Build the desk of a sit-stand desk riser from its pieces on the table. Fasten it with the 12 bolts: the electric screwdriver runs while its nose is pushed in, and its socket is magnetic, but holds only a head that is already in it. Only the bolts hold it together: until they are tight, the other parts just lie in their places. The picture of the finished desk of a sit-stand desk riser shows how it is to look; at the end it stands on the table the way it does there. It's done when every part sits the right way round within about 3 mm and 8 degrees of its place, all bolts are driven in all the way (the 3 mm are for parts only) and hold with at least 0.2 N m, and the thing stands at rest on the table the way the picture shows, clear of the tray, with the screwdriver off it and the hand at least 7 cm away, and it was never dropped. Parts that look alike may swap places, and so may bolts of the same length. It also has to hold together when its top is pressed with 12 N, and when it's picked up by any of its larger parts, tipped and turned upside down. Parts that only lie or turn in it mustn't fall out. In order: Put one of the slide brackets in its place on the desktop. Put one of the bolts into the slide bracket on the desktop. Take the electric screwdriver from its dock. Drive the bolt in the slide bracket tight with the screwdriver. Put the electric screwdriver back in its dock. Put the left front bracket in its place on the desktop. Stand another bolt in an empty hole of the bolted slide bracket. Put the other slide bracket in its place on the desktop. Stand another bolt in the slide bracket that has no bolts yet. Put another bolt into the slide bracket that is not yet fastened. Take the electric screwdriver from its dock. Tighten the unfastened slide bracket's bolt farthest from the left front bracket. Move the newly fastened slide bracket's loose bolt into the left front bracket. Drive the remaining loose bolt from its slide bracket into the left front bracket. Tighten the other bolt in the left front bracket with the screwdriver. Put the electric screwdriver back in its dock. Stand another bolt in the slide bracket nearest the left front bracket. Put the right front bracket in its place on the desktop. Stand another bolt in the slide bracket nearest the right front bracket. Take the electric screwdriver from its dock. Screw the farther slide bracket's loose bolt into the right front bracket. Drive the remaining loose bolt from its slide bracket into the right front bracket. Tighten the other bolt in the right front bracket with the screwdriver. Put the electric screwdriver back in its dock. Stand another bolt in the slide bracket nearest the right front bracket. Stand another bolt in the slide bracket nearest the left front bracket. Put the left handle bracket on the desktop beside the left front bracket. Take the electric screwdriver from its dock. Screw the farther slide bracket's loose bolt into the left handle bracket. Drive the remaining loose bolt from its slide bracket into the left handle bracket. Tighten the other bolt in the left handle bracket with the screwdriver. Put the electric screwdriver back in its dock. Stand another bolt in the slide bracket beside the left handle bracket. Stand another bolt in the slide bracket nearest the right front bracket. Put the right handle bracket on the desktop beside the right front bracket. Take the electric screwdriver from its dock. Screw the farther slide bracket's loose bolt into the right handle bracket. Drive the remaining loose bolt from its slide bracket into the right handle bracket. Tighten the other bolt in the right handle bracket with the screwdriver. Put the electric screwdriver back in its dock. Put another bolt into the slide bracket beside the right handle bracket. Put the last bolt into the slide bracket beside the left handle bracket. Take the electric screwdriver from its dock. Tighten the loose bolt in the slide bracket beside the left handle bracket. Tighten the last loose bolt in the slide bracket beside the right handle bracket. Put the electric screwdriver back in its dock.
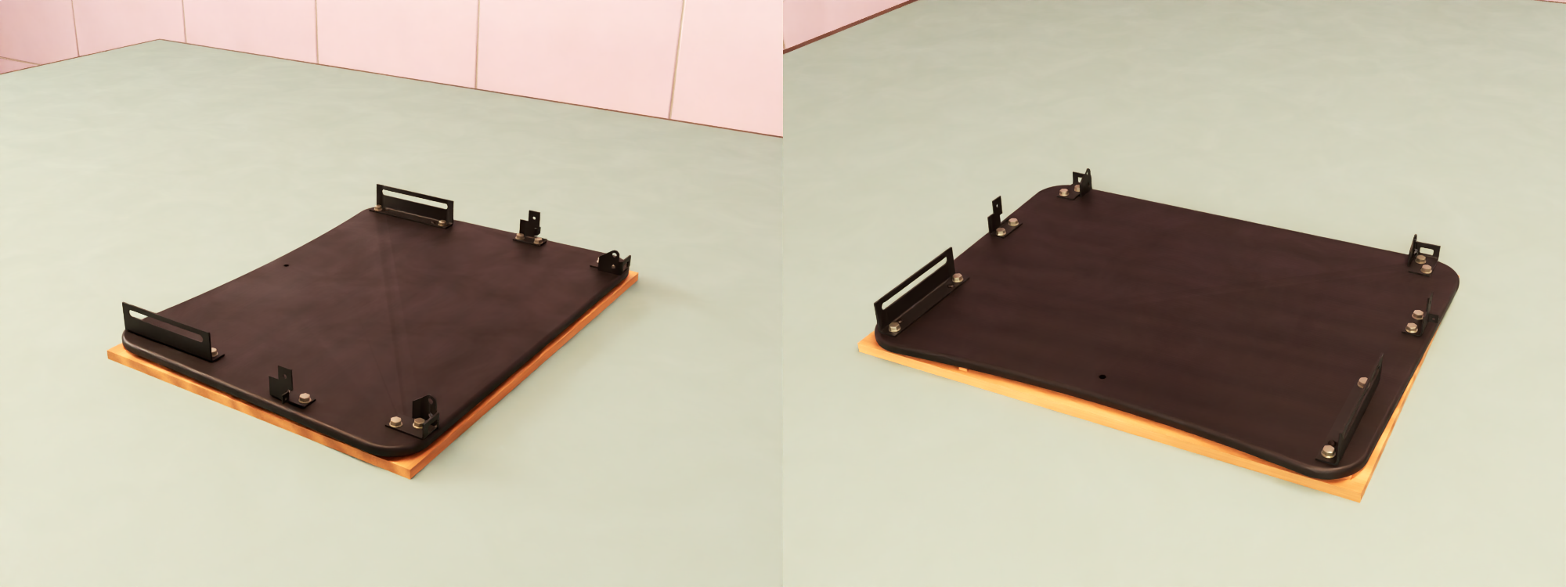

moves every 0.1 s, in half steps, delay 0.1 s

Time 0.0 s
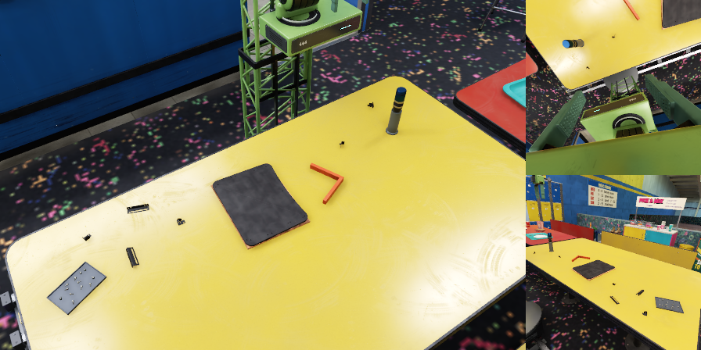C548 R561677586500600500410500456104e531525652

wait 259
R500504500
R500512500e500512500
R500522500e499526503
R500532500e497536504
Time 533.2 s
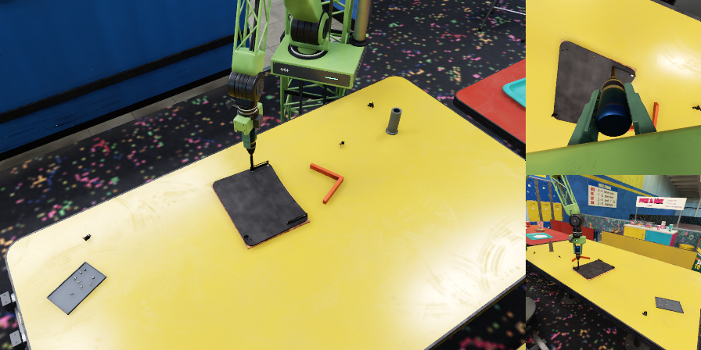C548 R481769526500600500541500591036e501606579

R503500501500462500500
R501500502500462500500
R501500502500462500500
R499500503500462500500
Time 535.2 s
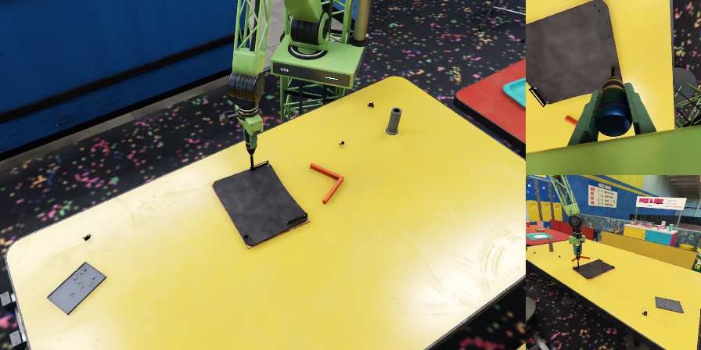C548 R481770527500600500454501589036e501606578

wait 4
R500498500500488500500
R500498500500472500500
R500498500500462500500
R500498500500462500500
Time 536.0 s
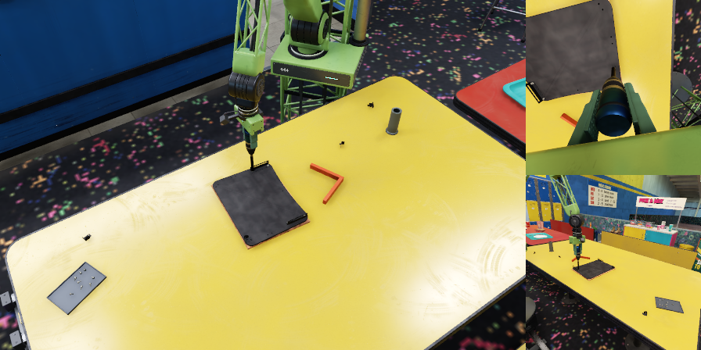C548 R481770527500600500445501584036e501606578

R500498500500462500500
R500498500500462500500
R500498500500462500500
R500498500500462500500
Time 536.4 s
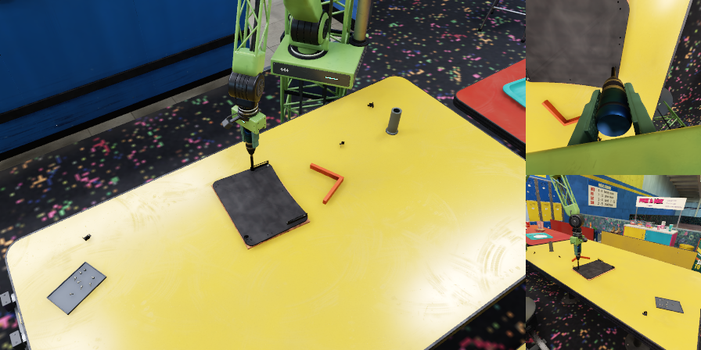C548 R481770527500600500423501564036e501606578

R500498500500462500500
R500496500500464500500
R500490500500476500500
R500484500500490500500
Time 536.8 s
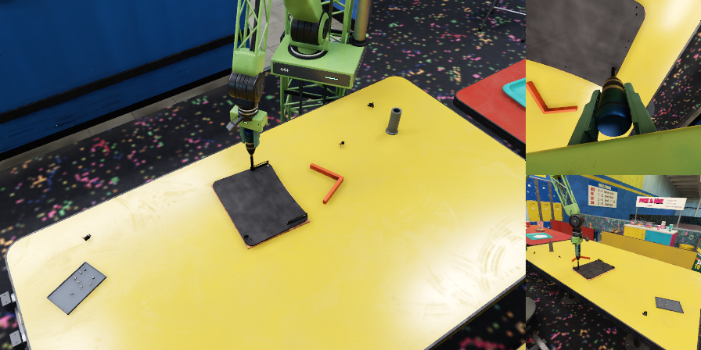C548 R481770527501600500408501540036e501606578

R500476500
R499472498
R498472496
R498476496
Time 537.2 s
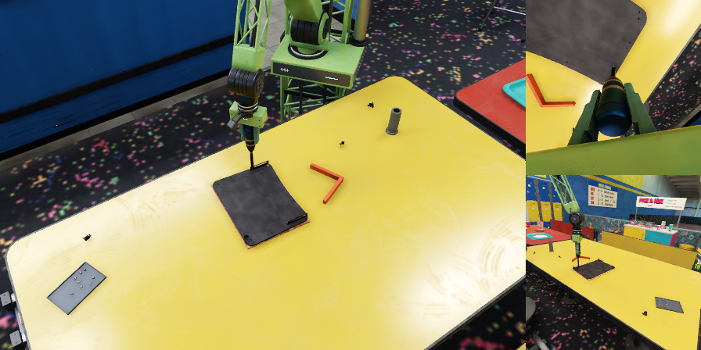C548 R481765527501600500407501536036e502603581

R499484498
R500492500
hold
hold
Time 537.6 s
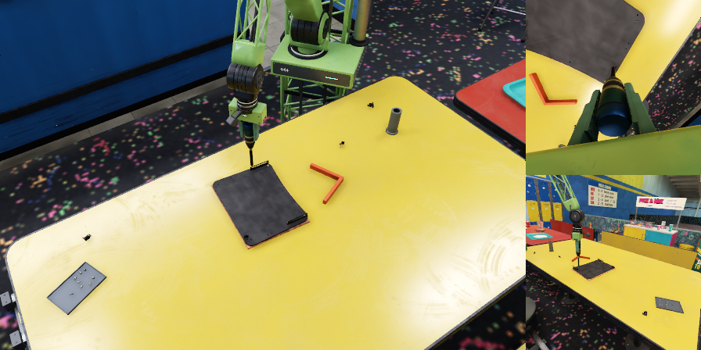C548 R480762526501600500407501536036e503602584

hold
hold
hold
hold
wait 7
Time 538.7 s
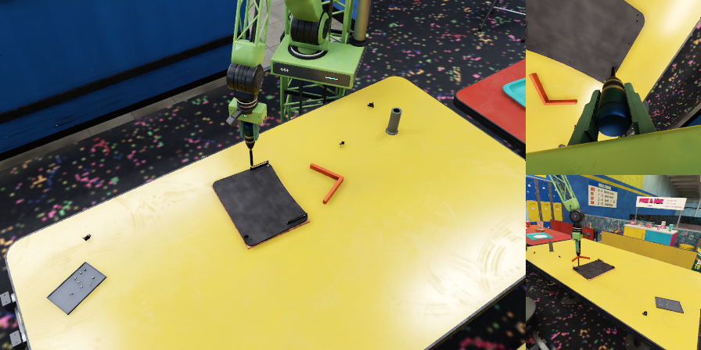C548 R480762526501600500407501536036e503602583

hold
hold
hold
hold
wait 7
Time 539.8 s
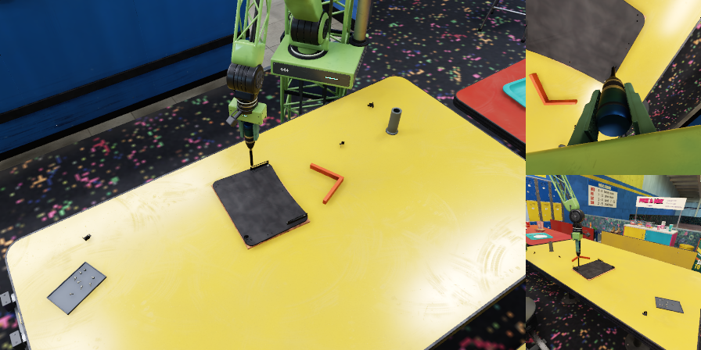C548 R480762526501600500407501536036e503602583

hold
hold
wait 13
R500492491498502501500
R500484476498506501500
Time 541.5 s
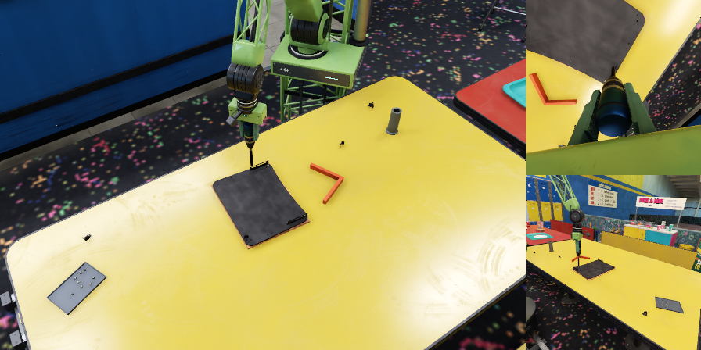C548 R480762526501600500407501536036e503602583

R498476454496512502500
R496472431496518502500
R495472416496522500500
R493474406496526500500
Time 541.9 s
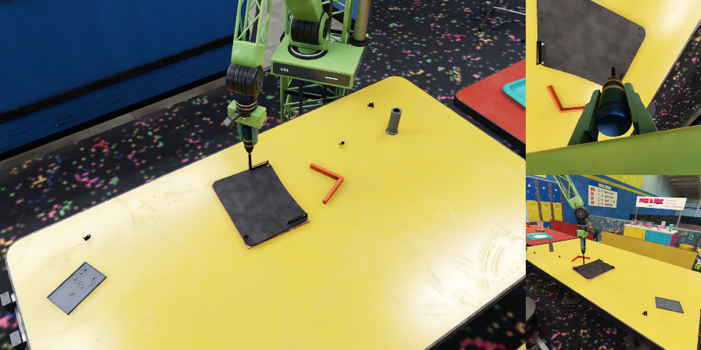C548 R480757514499600498411501546036e504602582

R493478401496528500500
R496482400497526499500
R496490400498526501500
R495498401498528501500
